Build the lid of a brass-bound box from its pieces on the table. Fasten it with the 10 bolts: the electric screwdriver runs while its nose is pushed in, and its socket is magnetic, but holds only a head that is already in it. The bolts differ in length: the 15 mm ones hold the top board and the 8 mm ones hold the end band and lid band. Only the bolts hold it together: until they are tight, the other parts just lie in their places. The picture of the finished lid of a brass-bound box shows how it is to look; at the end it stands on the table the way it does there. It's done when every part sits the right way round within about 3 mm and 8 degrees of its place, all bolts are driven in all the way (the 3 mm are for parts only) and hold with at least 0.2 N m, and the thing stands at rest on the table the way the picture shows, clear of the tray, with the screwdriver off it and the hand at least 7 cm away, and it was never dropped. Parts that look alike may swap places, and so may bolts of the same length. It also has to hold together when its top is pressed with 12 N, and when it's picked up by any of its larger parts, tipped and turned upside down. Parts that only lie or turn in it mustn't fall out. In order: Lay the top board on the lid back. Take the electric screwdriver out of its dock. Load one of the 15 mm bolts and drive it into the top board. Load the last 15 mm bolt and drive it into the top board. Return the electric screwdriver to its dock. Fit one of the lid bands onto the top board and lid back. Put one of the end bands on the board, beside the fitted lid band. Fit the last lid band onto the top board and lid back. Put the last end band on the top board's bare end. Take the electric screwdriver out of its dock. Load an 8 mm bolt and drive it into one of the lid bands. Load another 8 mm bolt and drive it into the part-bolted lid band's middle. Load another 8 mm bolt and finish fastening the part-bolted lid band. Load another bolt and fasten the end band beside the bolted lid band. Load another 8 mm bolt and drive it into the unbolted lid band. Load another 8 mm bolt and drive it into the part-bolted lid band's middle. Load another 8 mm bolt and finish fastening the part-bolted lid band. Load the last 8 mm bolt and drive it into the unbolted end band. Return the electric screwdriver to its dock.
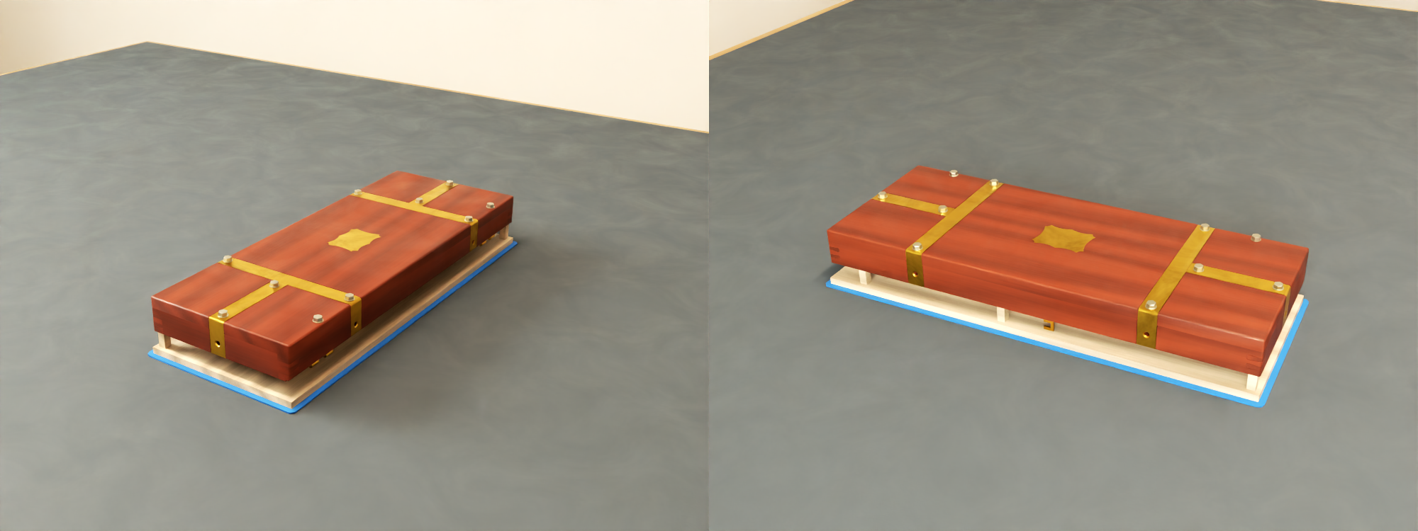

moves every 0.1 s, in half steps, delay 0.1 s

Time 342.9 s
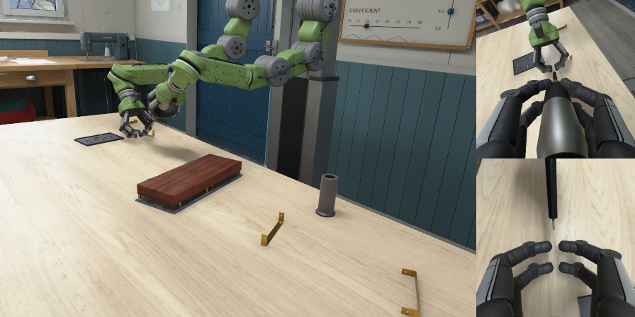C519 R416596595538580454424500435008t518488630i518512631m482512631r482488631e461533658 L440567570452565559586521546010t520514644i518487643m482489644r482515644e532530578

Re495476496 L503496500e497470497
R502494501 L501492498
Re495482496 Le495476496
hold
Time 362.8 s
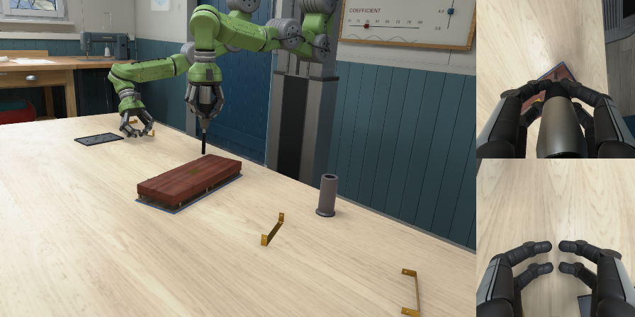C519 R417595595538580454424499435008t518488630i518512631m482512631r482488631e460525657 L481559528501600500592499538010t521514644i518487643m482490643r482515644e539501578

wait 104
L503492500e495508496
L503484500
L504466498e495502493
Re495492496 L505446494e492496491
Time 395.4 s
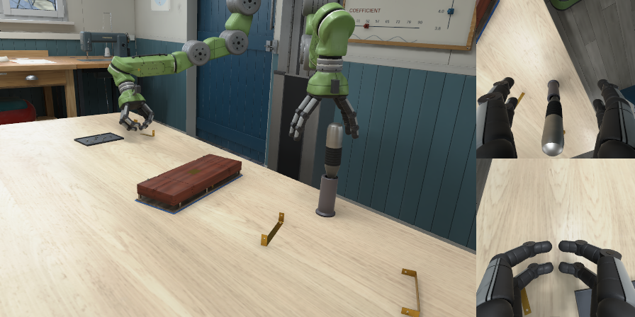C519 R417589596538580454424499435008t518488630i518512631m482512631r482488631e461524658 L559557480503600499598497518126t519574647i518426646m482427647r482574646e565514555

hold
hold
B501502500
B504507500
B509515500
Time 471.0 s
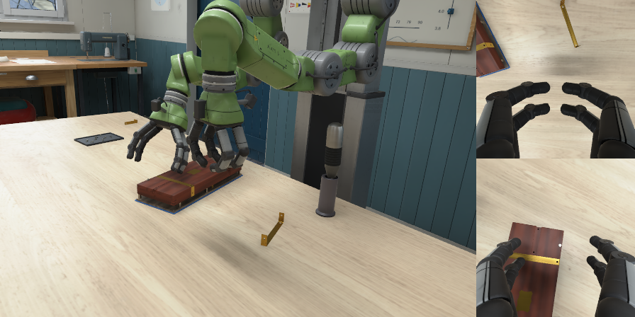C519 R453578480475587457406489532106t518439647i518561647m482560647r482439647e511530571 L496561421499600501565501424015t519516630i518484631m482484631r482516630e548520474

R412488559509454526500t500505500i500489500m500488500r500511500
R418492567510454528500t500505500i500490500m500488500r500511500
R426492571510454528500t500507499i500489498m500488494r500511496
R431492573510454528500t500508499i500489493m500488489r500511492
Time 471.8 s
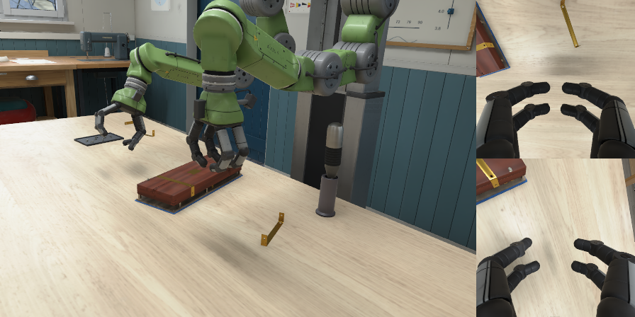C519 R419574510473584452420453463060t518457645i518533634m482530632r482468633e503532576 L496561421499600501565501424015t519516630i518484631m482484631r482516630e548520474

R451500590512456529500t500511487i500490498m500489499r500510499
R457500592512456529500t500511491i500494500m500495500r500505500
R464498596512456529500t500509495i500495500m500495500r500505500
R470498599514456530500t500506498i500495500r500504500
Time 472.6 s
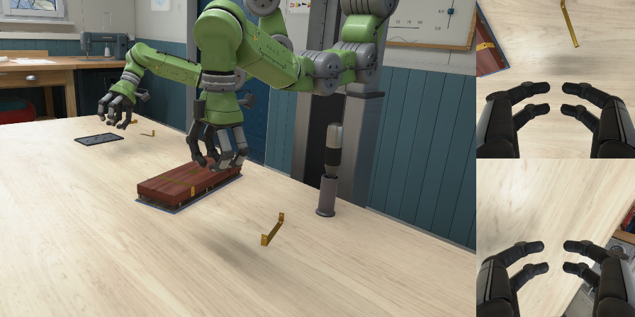C519 R404574552471580448487442419025t518478631i518519631m482518631r482482631e499536585 L495561421499600501565501424015t519516630i518484631m482484631r482516630e548520474

R503502603514458530500t500504498i500493497m500493497r500507497
R509502603514456530500t500504499
R516504601515456532500t500502501i500503501m500504501r500497501
R523506599515458532500m500506502
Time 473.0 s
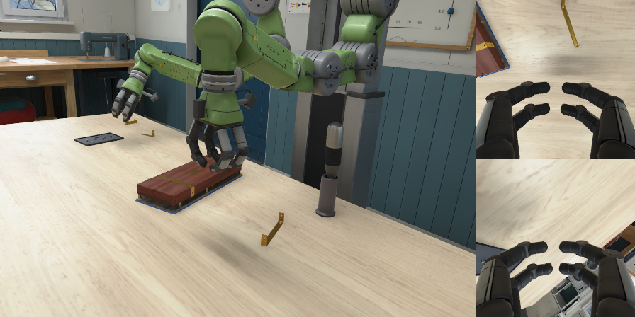C519 R405575574470578445526452416015t518482629i518513628m482512628r482488628e499537590 L495561421499600501565501424015t519516630i518484631m482484631r482516630e548520474

R531510593515458532500i500505502
R535514591515458532500
R539520589514460530500r500499501
R542526586514462530500
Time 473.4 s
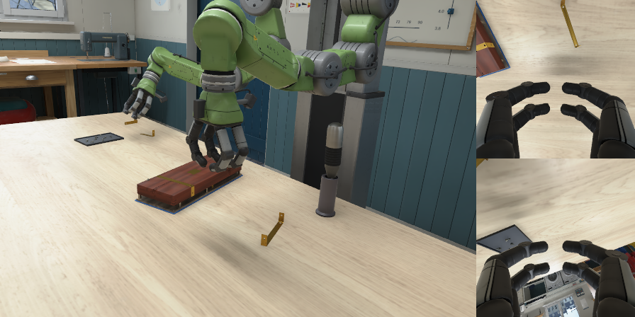C519 R413578597468576444564473428020t518482630i518518630m482518630r482483630e501540596 L495561421499600501565501424015t519516630i518484631m482484631r482516630e548520474

R544532583514462530500
R543538572512466526500
R538544560510472522500
R533542544510478516500
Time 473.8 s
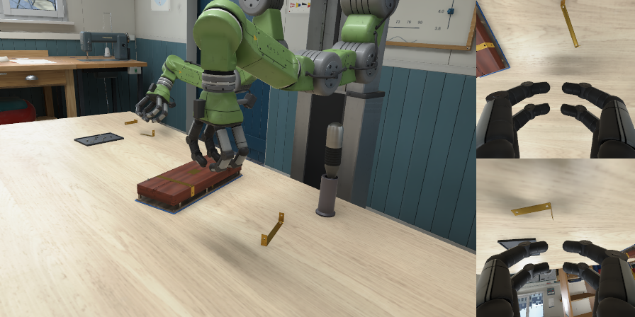C519 R421585611468575442582492444020t518482630i518518630m482518630r482482631e502542600 L495561421499600501565501424015t519516630i518484631m482484631r482516630e548519474

R523532528506486511500
R514518512
R507506504
R503500500
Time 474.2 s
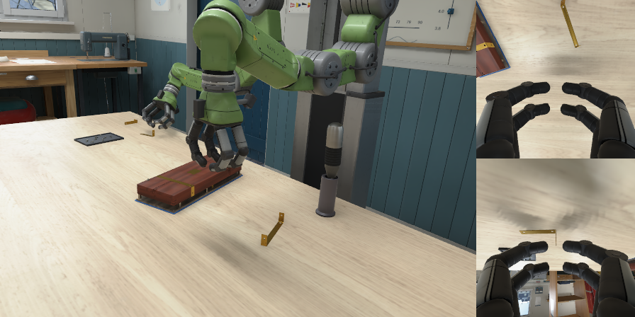C519 R425591617468574441587499451020t518482630i518518630m482518630r482482631e503544602 L495561421499600501565501424015t519516630i518484631m482484631r482516630e548520474

hold
hold
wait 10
R501500498
R500504497
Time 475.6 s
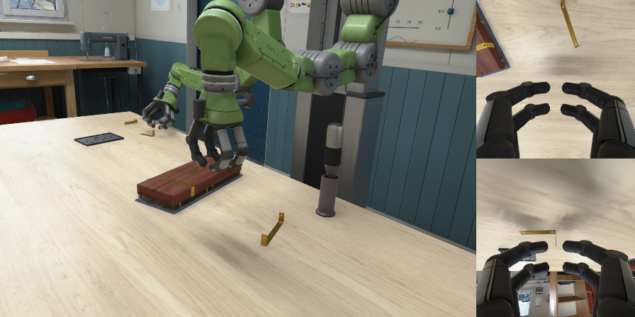C519 R425592617468575442587499451020t518482630i518518630m482518630r482482631e503544602 L495561421499600501565501424015t519516630i518484631m482484631r482516630e548520474

R498508493
R496512489502500501500
R495512488
R495512490
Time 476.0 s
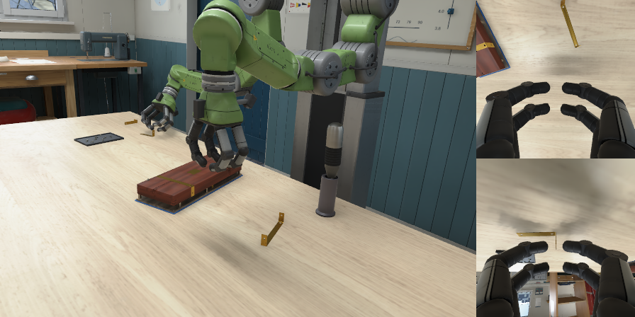C519 R424594615467575442587500451020t518482630i518518630m482518630r482482631e503545601 L495561421499600501565501424015t519516630i518484631m482484631r482516630e548520474

R497510492
R498506493
R500502494
hold
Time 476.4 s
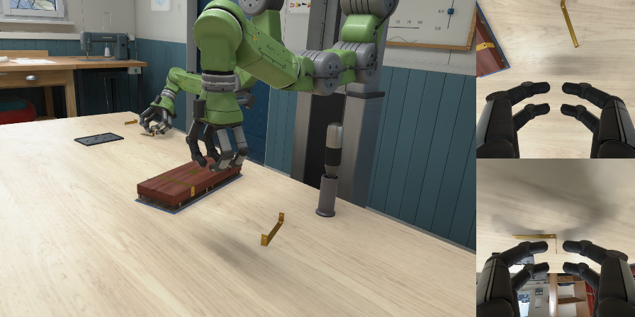C519 R423596613467575442587500451020t518482630i518518630m482518630r482482631e503546600 L495561421499600501565501424015t519516630i518484631m482484631r482516630e548520474

hold
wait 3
Rt500505501i500495501m500496501r500505500
hold
Rt500505500i500495500m500495500r500505500
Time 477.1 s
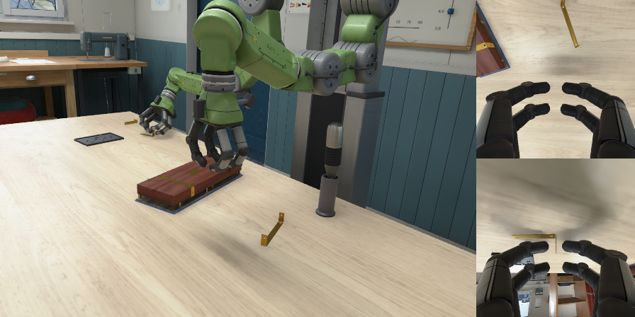C519 R423596613467575442587500451015t518485631i518516631m482517631r482484631e503546600 L495561421499600501565501424015t519516630i518484631m482484631r482516630e548520474

Rt500504500i500494500m500495500r500505500
Ri500494500m500495500r500505500
Rt500503500i500495500m500495500r500505500
Rt500504500i500494500m500495500r500505500
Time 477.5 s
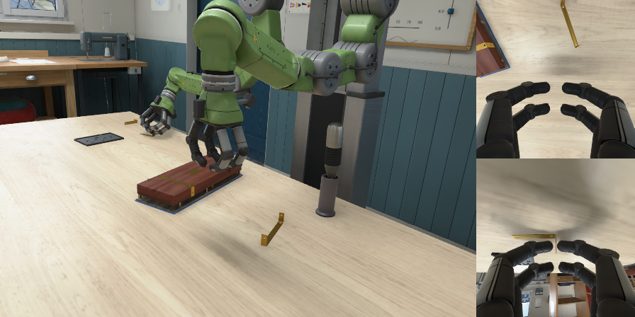C519 R423596613467575442587500451004t518489631i518509631m482511631r482490631e503546600 L495561421499600501565501424015t519516630i518484631m482484631r482516630e548520474

Rt500504500m500495500r500505500
Rt500504500m500495500
Rt500500499i500498498m500498499r500502499
Rt500501497i500495496m500496497r500504497
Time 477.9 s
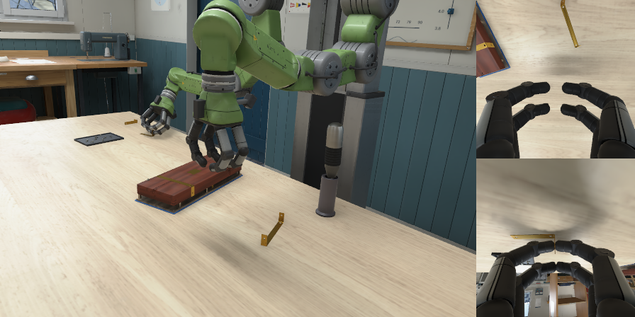C519 R423596613467575442587500451000t518493632i518506632m482507632r482494632e503546600 L495561421499600501565501424015t519516630i518484631m482484631r482516630e548520474

hold
Rt500504498i500494497m500495497r500505497
Ri500495498
hold
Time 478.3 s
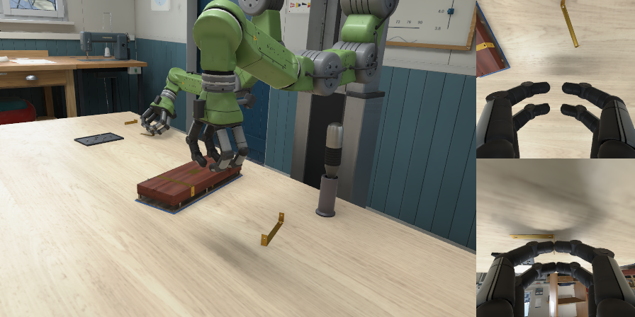C519 R423596613467575442587500451000t518492630i518505630m482506630r482494631e503546600 L495561421499600501565501424015t519516630i518484631m482484631r482516630e548520474

R501500498505500497500t500503499
R500500497512500492500
R500500494520500489500
R499500492526500485500
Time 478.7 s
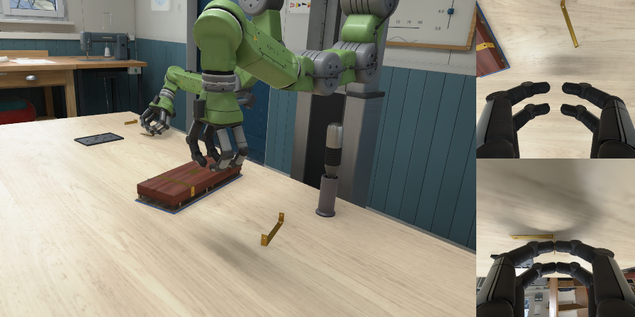C519 R422596613470579447587499451000t518493631i518505631m482506630r482494630e503546600 L495561421499600501565501424015t519516630i518484631m482484631r482516630e548520474

R498500490529500485500
R498500490529500485500
R498500493529500485500
R498502493530500484500
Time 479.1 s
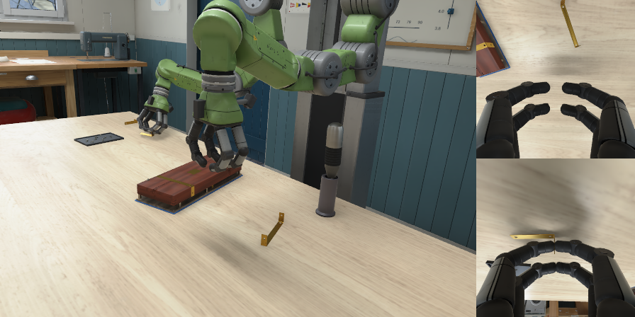C519 R422597611480592465587500451000t518493631i518505631m482506630r482494630e503545596 L495561421499600501565501424015t519516630i518484631m482484631r482516630e548520474

R497504492529500482500
R495504493527500484500
R497504495529500485500
R497506492529500485500
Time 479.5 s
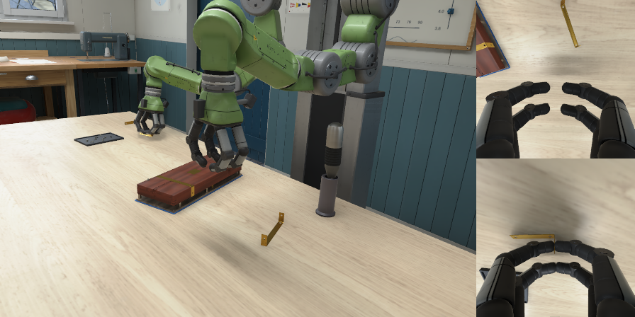C519 R421598610492599486587500451000t518493631i518505631m482506630r482494630e499544594 L495561421499600501565501424015t519516630i518484631m482484631r482516630e548520474

R495506490520500489500
R495506490515500492500
R497508492
R499510492
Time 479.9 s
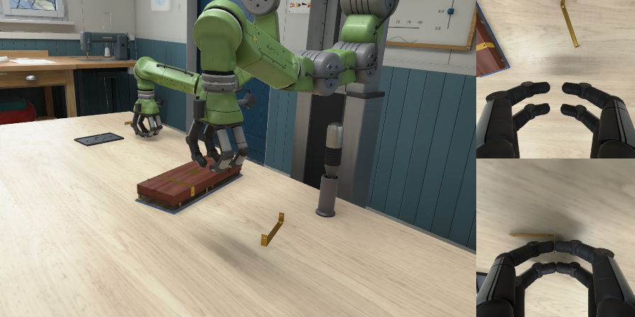C519 R420600608500600500587500450000t518493631i518505631m482506630r482494630e496544592 L495561421499600501565501424015t519516630i518484631m482484631r482516630e548520474

R500510494
R501506496
R501502498
Rt500503498
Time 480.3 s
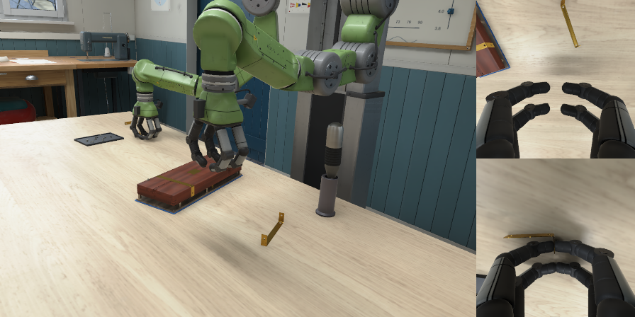C519 R419602607500600501587500450000t518493631i518505631m482506630r482494630e495544591 L495561421499600501565501424015t519516630i518484631m482484631r482516630e548520474

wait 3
Ri500496498m500496498
Rt500501499i500498499m500498499r500502499
Rt500499500i500501500m500501500r500499500
Rt500499500
Rt500498500i500502500m500502500r500498500
Rt500498500i500502500m500502500r500498500
Rt500496500i500504500m500504500r500496500
Rt500493500i500509500m500507500r500492500
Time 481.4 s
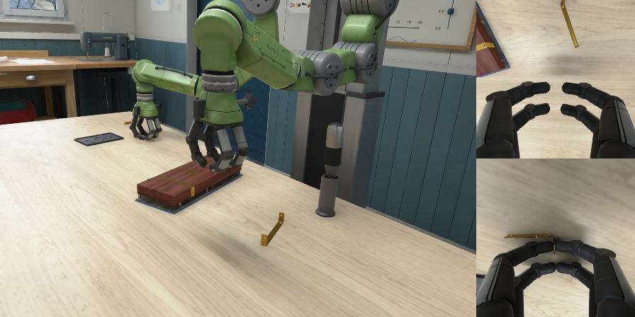C519 R419602607500600500587500450001t518490631i518507631m482508631r482492631e495544591 L495561421499600501565501424015t519516630i518484631m482484631r482516630e548520474

Rt500495500
Rm500505500
hold
hold
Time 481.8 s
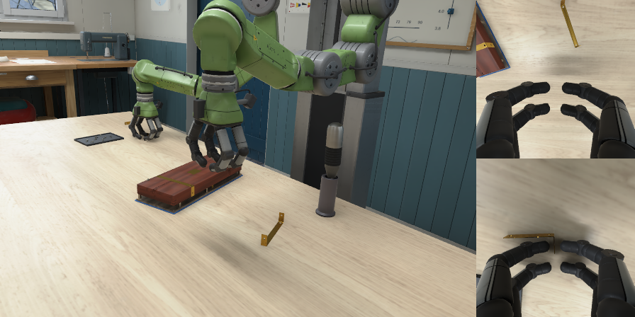C519 R419602607500600500587500450015t518484631i518515631m482515631r482485631e495544591 L495561421499600501565501424015t519516630i518484631m482484631r482516630e548520474

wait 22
R501494498
R501488498
R500474503500504500500
R500458506500512500500
